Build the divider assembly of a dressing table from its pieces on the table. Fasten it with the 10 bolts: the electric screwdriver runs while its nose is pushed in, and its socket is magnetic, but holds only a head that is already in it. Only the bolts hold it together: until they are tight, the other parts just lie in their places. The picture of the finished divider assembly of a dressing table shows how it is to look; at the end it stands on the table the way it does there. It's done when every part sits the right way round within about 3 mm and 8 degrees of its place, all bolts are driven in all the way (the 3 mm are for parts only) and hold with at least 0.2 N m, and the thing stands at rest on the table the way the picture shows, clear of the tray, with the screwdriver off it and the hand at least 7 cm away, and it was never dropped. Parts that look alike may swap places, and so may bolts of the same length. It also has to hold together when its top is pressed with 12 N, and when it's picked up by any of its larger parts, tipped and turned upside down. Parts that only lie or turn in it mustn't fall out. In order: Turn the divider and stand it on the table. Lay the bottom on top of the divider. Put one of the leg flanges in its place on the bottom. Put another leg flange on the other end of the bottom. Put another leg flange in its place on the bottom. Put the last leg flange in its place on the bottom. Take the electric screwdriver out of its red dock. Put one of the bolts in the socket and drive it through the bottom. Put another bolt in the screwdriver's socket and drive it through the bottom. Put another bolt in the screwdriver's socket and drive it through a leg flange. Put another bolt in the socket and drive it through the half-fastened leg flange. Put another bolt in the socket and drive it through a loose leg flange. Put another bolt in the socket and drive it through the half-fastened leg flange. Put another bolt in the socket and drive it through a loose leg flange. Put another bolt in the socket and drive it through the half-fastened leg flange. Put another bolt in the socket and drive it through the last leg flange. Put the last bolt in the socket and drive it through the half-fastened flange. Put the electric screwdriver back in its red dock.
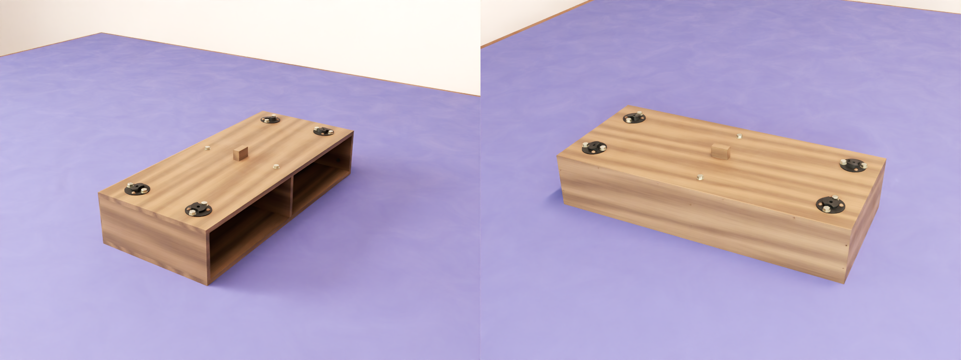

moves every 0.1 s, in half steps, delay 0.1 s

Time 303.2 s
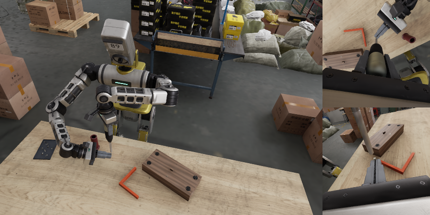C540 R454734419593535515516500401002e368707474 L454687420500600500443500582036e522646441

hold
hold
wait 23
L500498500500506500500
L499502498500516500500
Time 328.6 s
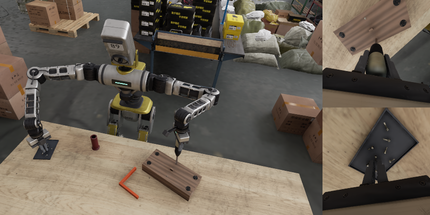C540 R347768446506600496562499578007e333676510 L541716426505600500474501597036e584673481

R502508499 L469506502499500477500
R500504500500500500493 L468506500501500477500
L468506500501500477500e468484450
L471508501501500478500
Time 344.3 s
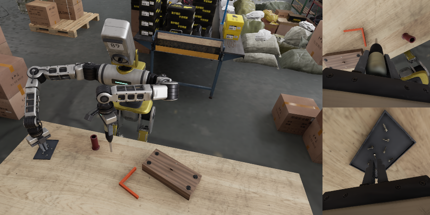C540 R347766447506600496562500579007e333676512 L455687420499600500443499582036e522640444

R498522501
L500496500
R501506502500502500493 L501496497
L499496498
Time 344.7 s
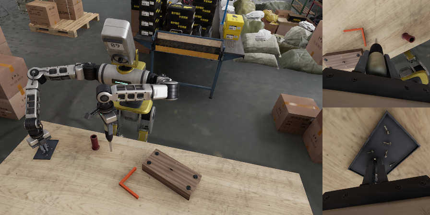C540 R346769447506600495562500579007e333677511 L455687420499600500443500582036e522640444

L500494500
R501504502
L500494500
hold
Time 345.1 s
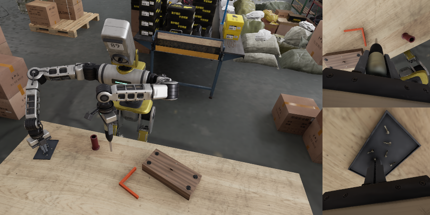C540 R346769447506600495562500578002e333677511 L455686420499600500443500582036e522640444

R501500502 L498494501
R501484502499498498500 L498494501
R504464501499494498500
R523458492500474494500 L500494500
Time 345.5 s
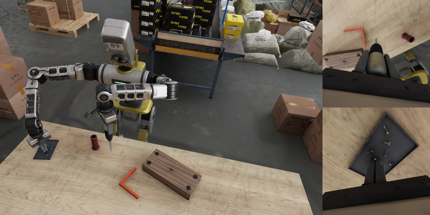C540 R346767447506600495561500579002e333677512 L454685420499600500443500582036e522640444

R542466488498454488500 L500494500
R552476485496442482500 L500494500
R556484483494438481500
R557488483491438480500 L500494500
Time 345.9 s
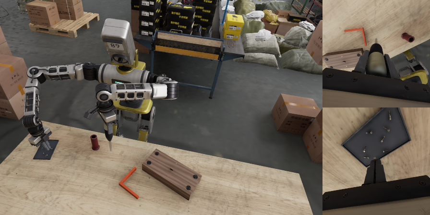C540 R356760445517598497530497595002e333676511 L454685420499600500443500582036e522639444

R558488485489440480500
R558488485487440479500
R557488483485440480500 L501500502
R557488483480440479500
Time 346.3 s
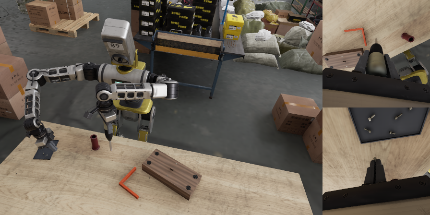C540 R368758441533594500485505599002e334678507 L454684420499600500443500582036e521639444

R557488483478440478500 L500502500
R556488483476442479500
R556486485476444479500 L500500500
R556486485473444477500 L500500500
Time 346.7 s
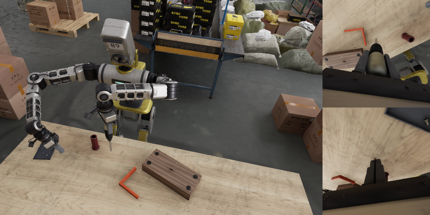C540 R381755438547588503447526581002e336680502 L454685420499600500443499582036e522639444

R556486483471444476500e513512475
R556486485469446477500 L500500500
R556486485465450478500 L501500502
R556486485465450476500 L501500502
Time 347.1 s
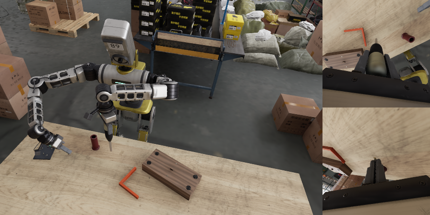C540 R393752434560580506427551545002e339684497 L454686420499600500443499582036e522640444

R556486483462452475500
R556486483462454475500 L500500500
R556486483459454474500 L500500500
R556484483458456474500 L500500500
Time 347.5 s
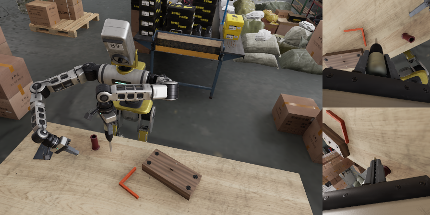C540 R405749431571570508430572501002e342689492 L454686420499600500443499582036e522640444

R556486483456458475500
R556484483453460474500 L500500500
R556484483453462474500
R556486483453466474500
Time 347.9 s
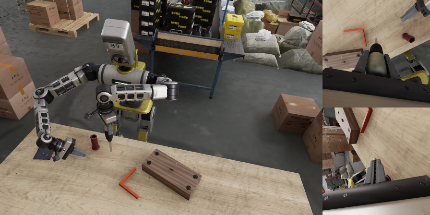C540 R417745427581557511452576457002e347695487 L454687420499600500443500582036e522640444

R556486483451466472500 L503498501
R553484482448468471500 L501500502
R555484481448472471500
R556486483446474472500
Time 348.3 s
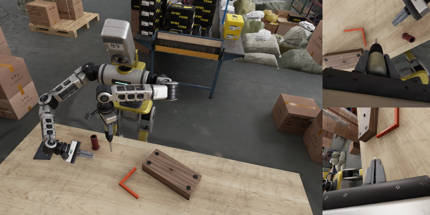C540 R429742423589544513482560422002e354702483 L455687420499600500443499582036e522640444

R554486486446476472500 L500498500
R554484484444478472500e538524481
R554482484446480472500 L500500500
R557480487452484476500
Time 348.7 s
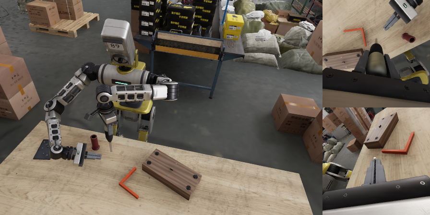C540 R441739420595529514507525403002e362709479 L455687420499600500443500582036e522640444

R559478493462488481500
R548480499477494489500
R532486502
R516492503
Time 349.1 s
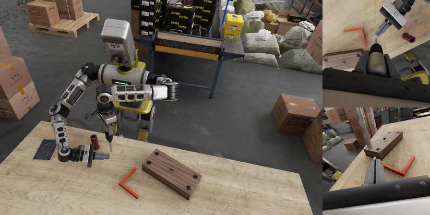C540 R452734419597521515516500401002e370712476 L455687420499600500443500582036e522641444

hold
R500498500
hold
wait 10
L500498500500502500500
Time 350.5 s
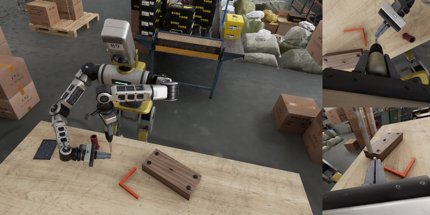C540 R454734419597521515515500401002e370712476 L455687420499600500443500582036e522641444

L499502498500512500500
L497506497500522500500
L497508497500526500500
L497506497500526500500
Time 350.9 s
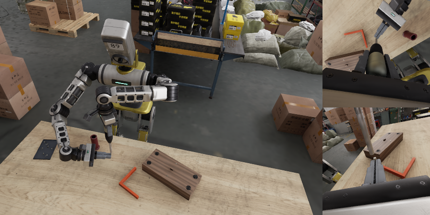C540 R454734419597521515515500401002e370712476 L454688419499600500453500588036e522641443

L497508497500520500500
L497508497500512500500
L499506496
L501502497
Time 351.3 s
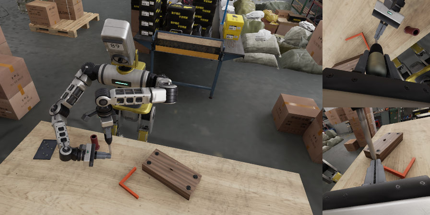C540 R453734419597521515515501401002e370712476 L454691418499600500464499593036e521643442

L504500501
L505498503
L502498506
L500496506
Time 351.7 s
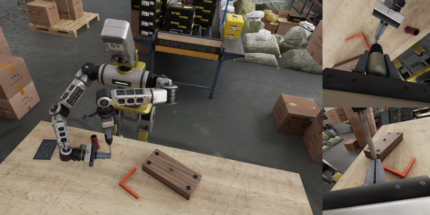C540 R454734419597521515515501401002e370712476 L454691418499600500464499593036e522644442

L497498503
L494498502
L495498497
L497498497
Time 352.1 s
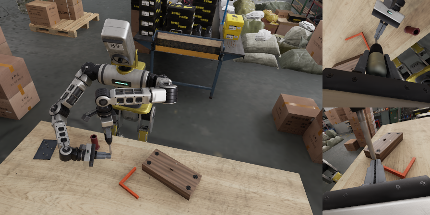C540 R453734419597521515515501401002e370712476 L453691419500600500464500593036e521643442

L501498497
L504498499
L504498501
L503498501500498500500
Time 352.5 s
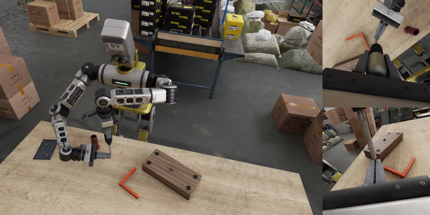C540 R453734419597521515515500401002e370712476 L454691418499600500464499593036e521644442

L501498502500492500500
L499500503500492500500
L499500503500510500500
L498500501500522500500e499498503
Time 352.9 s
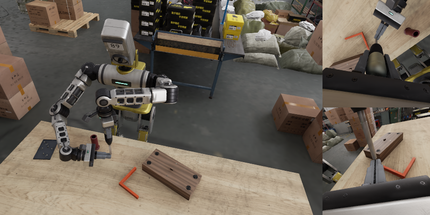C540 R453734419597521515515500401002e370712476 L454691419499600500461500592036e522643442

L500500500500508500500
L500498500500492500500
hold
L501498502500496500500
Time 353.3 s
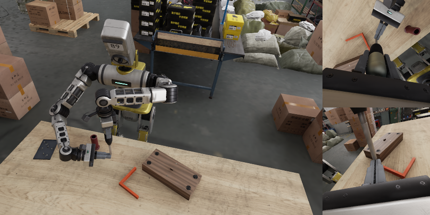C540 R454734419597521515515500401002e370713476 L454691419500600500465500594036e521643442

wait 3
L500498500
hold
hold
R500500500500500500515
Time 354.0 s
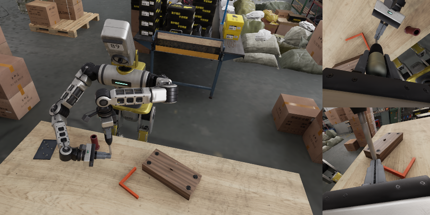C540 R454734419597521515515500401002e370713476 L454691419500600500464500593036e521643442

R500500500500500500507
hold
hold
hold
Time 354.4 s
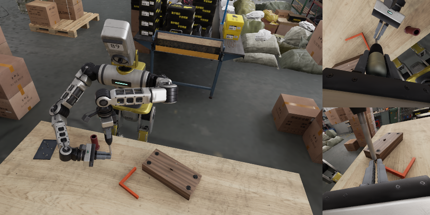C540 R454734419597521515515500401007e370713475 L454691419500600500464500593036e521643442

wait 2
R487502500 L503486501
R469504496 L507468502
R444510498504502507500 L527470510
R426514506512502517500 L554492522
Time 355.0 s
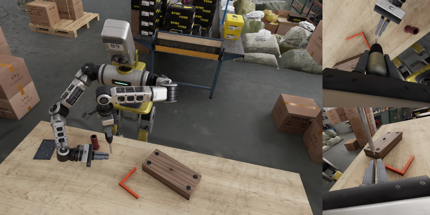C540 R449734418596522515515501401007e369712476 L455688419499600500464500593036e522642443

R414520514522506528500 L578512531
R408522522530510538500 L587520534
R403524526534514544500 L588522536
R402524529534516545500e446448527 L588522536
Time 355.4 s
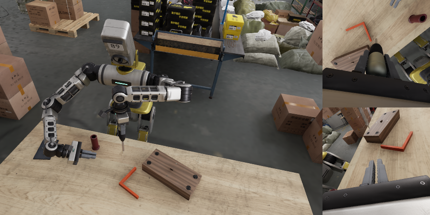C540 R430739422590541515507521403007e359707480 L472691426499600500464500593036e538643446

R402526529532520546500 L590522535e587520538
R400524528528522545500 L590522535
R400524528527524544500 L588522536
R402524529525528544500 L588522536
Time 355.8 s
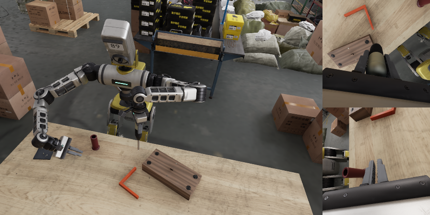C540 R408744428574566515481541411007e348696487 L491696433499600499464500593036e557648454

R402522529524530545500 L590522535
R400520528522530545500 L590522535
R400522528517532545500 L580528532
R397522526515534544500 L564534527
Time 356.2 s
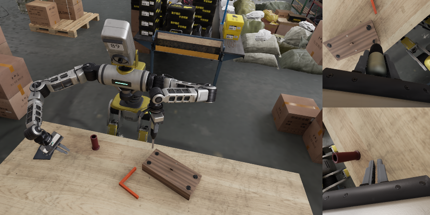C540 R386749434551585513447543427007e341689494 L510701441499600499464500593036e574658467

R395520527513536544500 L542536518
R397518526510538543500 L520532508
R397518526506540542500 L505522503
R397518526504540543500e486482532
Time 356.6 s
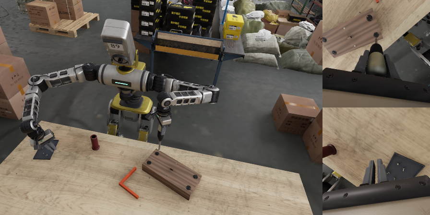C540 R364754439525596510418526449007e337685502 L518709444499600500464500593036e581666477

R408524522500534538500 Le501496502
R424532519498528532500
R451538512499518522500
R479536507499508509500 L500498500
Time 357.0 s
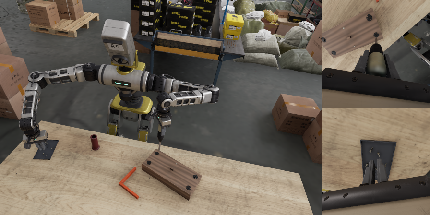C540 R345760444501600507404503471007e334682508 L518710444500600500464500593036e581666477

R494526502
R500510500500500500500
R502502499
hold
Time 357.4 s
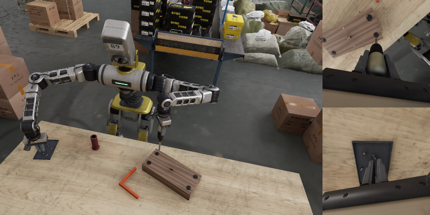C540 R344764444499600507404501473007e335684508 L518710444500600500464500593036e581666477

hold
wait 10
L496504501
L492512501
L492514501
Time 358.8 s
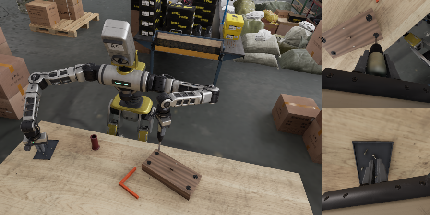C540 R344764444499600507404501473007e335684507 L517711444499600500464500593036e581666477

L496510501
L498506501
L500502500
L500502500
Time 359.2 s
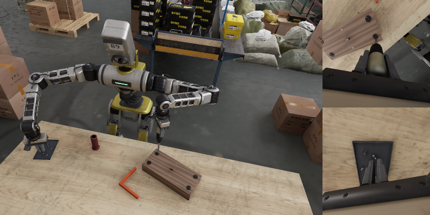C540 R344764444499600507404501473007e335684507 L516713444500600500464500593036e581666476

L500502500
L500502500
hold
hold
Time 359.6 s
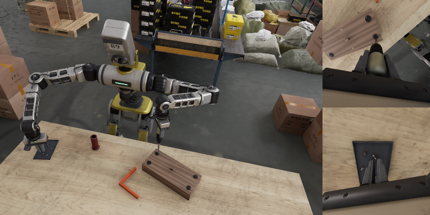C540 R344764444499600507404501473007e335684507 L516714444500600500464500593036e581667476

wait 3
L500500500
L500504500
L501508502
L501508502
L500508500
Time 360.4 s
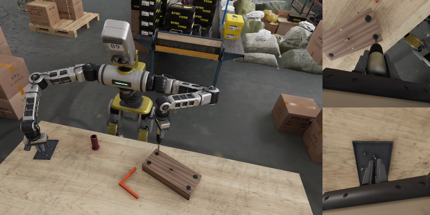C540 R344764444499600507404501473007e335684507 L517715444499600500464500593036e581667476

L500510500
L500510500
L500510500
hold
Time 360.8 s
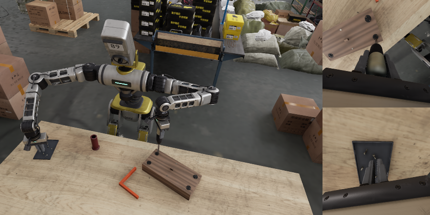C540 R344764444499600507404501473007e335684507 L517716444500600500464500593036e581667476

L500508500
hold
L500510500
hold
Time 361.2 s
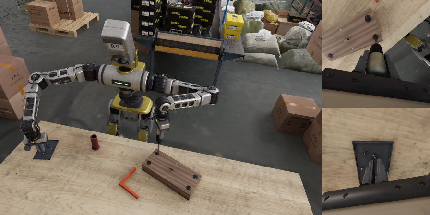C540 R344764444499600507404501473007e335684507 L516716444500600500464500593036e581667476

hold
hold
L500510500
hold
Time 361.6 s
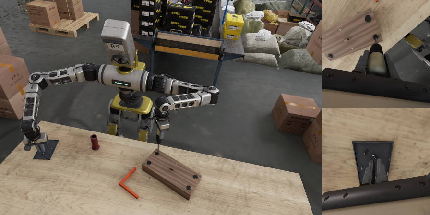C540 R344764444499600507404501473007e335684507 L516716444500600500464500593036e581667476

hold
hold
hold
hold
